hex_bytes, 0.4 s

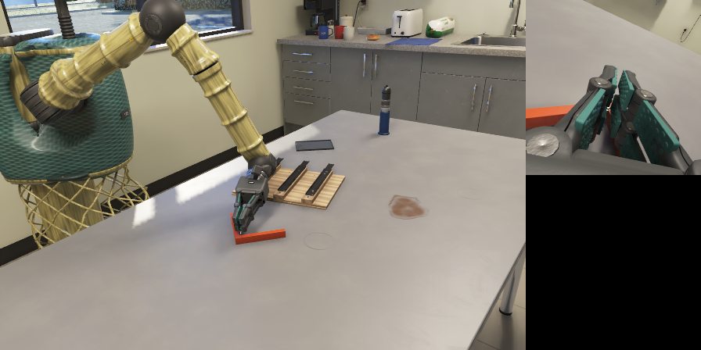R -92 558 930, -26 26 -93, -96 0 27, 6. Base. Camera 1374, -3 42 91, 100 6 0

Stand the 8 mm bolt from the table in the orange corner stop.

7CF7FC80D800800800FEF800800800
